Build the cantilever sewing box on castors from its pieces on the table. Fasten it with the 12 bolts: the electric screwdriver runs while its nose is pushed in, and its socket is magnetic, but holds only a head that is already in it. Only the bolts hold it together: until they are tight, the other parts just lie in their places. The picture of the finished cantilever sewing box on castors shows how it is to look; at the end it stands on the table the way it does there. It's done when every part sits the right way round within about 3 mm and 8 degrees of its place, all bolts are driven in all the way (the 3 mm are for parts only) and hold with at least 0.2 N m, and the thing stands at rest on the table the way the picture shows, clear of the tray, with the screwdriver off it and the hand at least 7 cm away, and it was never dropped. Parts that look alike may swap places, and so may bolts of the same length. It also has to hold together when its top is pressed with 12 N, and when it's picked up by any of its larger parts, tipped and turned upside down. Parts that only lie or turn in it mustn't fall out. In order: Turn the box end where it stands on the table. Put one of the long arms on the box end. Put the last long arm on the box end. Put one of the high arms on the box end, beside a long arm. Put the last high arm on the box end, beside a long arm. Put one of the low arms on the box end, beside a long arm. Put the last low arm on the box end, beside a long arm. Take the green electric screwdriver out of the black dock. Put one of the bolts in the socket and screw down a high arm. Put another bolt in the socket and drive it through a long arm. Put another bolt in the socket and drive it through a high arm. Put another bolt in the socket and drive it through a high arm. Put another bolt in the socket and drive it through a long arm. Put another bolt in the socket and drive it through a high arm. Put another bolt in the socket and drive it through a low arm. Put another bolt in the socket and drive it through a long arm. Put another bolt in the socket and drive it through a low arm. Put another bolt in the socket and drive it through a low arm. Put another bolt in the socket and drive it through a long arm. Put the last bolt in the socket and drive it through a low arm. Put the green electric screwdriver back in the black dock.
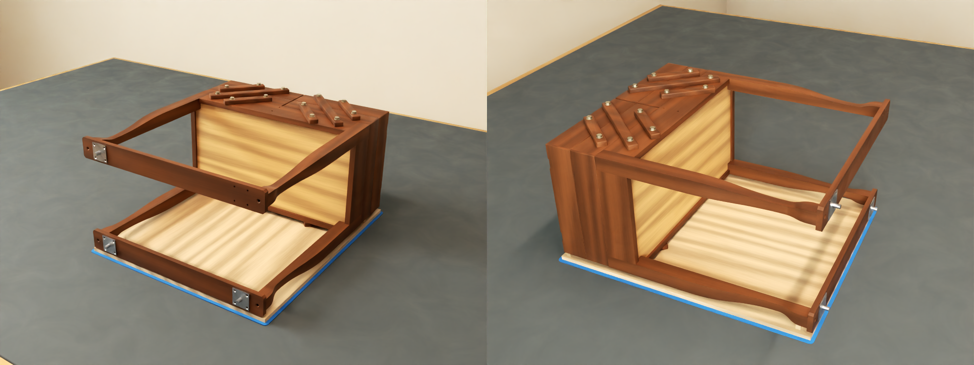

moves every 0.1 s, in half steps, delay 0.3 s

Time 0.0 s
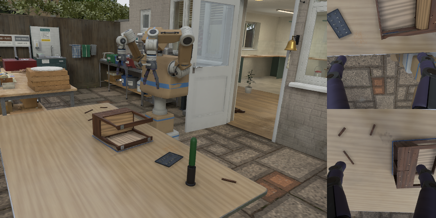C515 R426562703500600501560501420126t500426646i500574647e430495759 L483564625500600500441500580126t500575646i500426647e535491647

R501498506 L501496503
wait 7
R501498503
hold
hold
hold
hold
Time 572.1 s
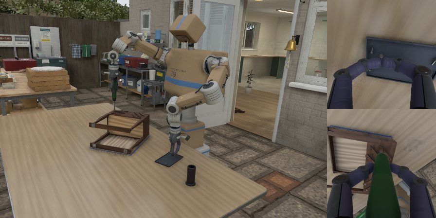C515 R421584653499600502516499599023t500481645i500520646e442499701 L523652571507599512456514412000t500507630i500493630e561556546

R503486502 L499478502506468502500
R502484504 L497482505509460501500
R502484504 L493486507509456501500
R502484504 L489486510509456501500
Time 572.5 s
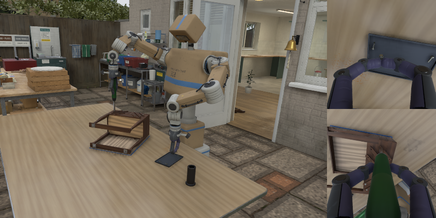C515 R421583652499600502516498599023t500481645i500520646e442499701 L522648571504599515465515407000t500507630i500493630e564555544

R506480502500498500500 L489486510510456499500
R512472500499496502500 L488486511513456499500
R521472497495492504500 L488486511513456499500
R535482494491486503500 L488486511513458499500
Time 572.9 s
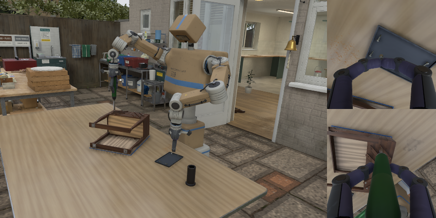C515 R421580653499600502516499599023t500481645i500520646e443497701 L520645572498598521494521402000t500507630i500493630e568555543

R547494490488480504500 L488488511513458499500e509500497
R556498487484474506500 L488488511514458497500
R565500485483472508500 L487486508514458497500
R570500484481470507500 L489486510515458495500
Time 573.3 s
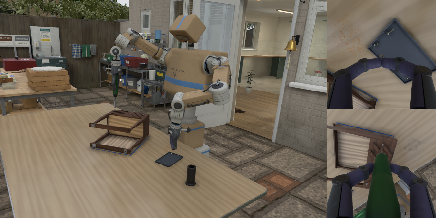C515 R426577651497600497509503600023t500481645i500520646e443495706 L517643574492595528525530408000t500507630i500493630e571556543

R571502482480468508500 L487486508516458494500
R567502482480468508500 L487486508519458493500
R564504482480466508500e495502511 L486486510519458493500
R562504486481466507500 L486486510519458493500
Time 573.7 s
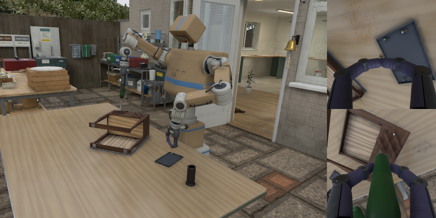C515 R439577647493598483487516598023t500481645i500520646e441495712 L514641576485593534553537423000t500507630i500493630e574557542

R560502489481468507500 L488488511519460493500
R558502488480468508500 L487488508519462493500
R558504485480468508500 L486488510520462492500
R554508483480468508500 L488488511521462490500
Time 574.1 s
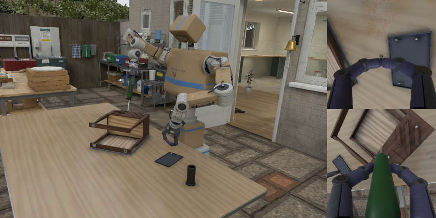C515 R452579643492595468463527589023t500481645i500520646e441495714 L510638578478589541574542448000t500507630i500493630e577558543

R553510482480466508500 L486488510522462488500
R554512480480466508500 L487486508522464488500
R556518477481468507500e491530477 L486486510522464488500
R560528470480468508500 L486486510524464489500
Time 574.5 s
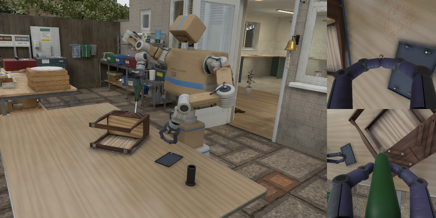C515 R464581639495588453442536573023t500481645i500520646e439498713 L507636580472584547588542477000t500507630i500493630e578560543

R562536464480468508500 L488488511525464488500
R561540461480468508500 L488488511525466488500
R561542461478466507500 L487488513525468488500
R563542462478466507500e490588467 L488488511523470487500
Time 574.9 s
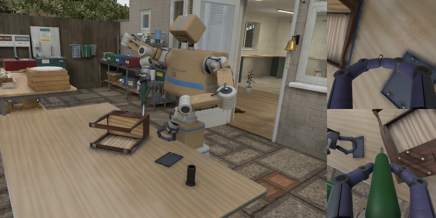C515 R476586632502581441425540552023t500481645i500520646e437506705 L504634582466578552593535508000t500507630i500493630e580562544

R556538462481472507500 L490488512519476489500
R547538461486478507500 L493486514514482493500
R532532466491486503500 L495482516508490496500
R518524476 L497484515503496499500
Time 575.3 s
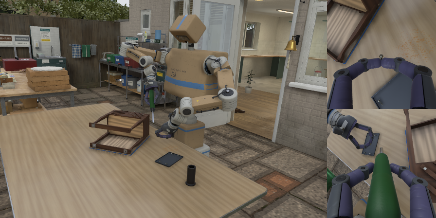C515 R489595623513572432413541528023t500481645i500520646e436523697 L501632584461573557591522534000t500507630i500493630e581564545

R507514486 L496486514
R503504495
hold
R501498503
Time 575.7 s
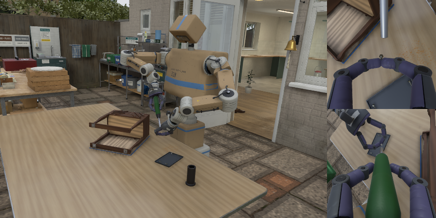C515 R495601617517569430410540518023t500481645i500520646e437531693 L500629586459571558589518541000t500507630i500493630e581564545

hold
hold
hold
hold
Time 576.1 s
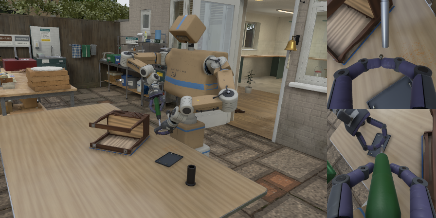C515 R495602615517569430410541518023t500481645i500520646e437533693 L500629586459570558589518541000t500507630i500493630e581565545

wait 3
R501496503499500502500 L501498506
L503498509
L506496513
L505496515
L504494512
L502494511
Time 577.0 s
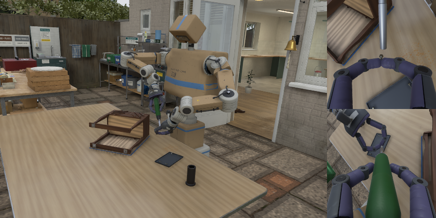C515 R495602615516569429410540518023t500481645i500520646e438533692 L500629588459570558589519541000t500507630i500493630e582565545

L502494508
L500496507
L500494507
L500494507
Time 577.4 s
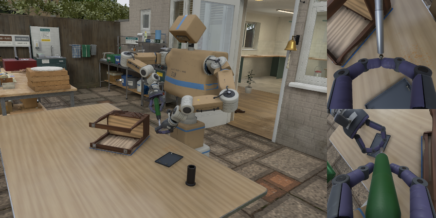C515 R495602615516569429410540518023t500481645i500520646e438533692 L501628589459570558589518541000t500507630i500493630e582565545

hold
hold
hold
hold
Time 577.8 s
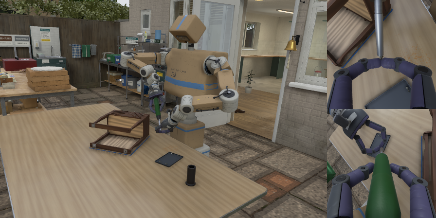C515 R495602615516569429410540518023t500481645i500520646e438533692 L501628590459570558589518541000t500507630i500493630e582565545

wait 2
Li500517489
Rt500527487
hold
Li500517488
R501496503501504496500
R501496503502510489500 L499496504
R501496503505518482500
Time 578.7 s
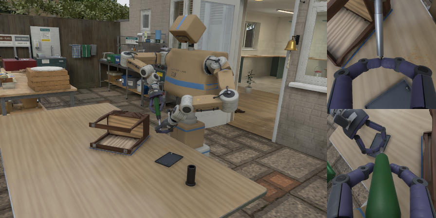C515 R495602615516569429410540518023t500481645i500520646e438533692 L501628590459570558589518541000t500507630i500493631e582565545

R501496503505524474500 L499494504
R502496501506526473500
R502496501506526473500
R502496501506526473500
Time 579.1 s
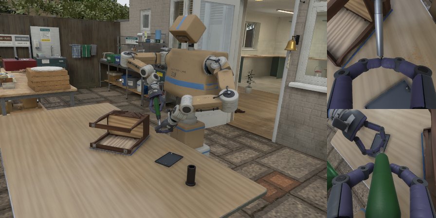C515 R495602615517569430416548527023t500481645i500520646e437534693 L500628590459570558589518541000t500507630i500493631e582565545

R501496503506528473500
R501496503506528473500
R501498503508528474500
R501498503506526476500
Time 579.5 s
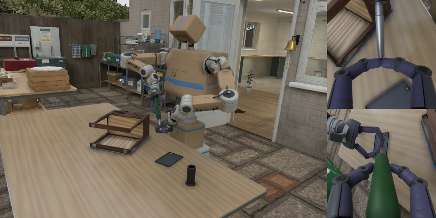C515 R495602615517569430434561544023t500481645i500520646e437535693 L500628590459570558589518541000t500507630i500493631e582565545

R501498503505526474500
R501496503506526473500
R501496503508526474500e500498500
R501496503508526474500
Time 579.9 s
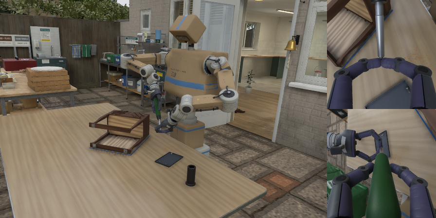C515 R495602615517569430457569558023t500481645i500520646e437537694 L500628590459570558589518541000t500507630i500493631e582565545

R501496503506528473500
R499498504506528473500
R501496503506526476500
R501494503506526476500 Li500518487
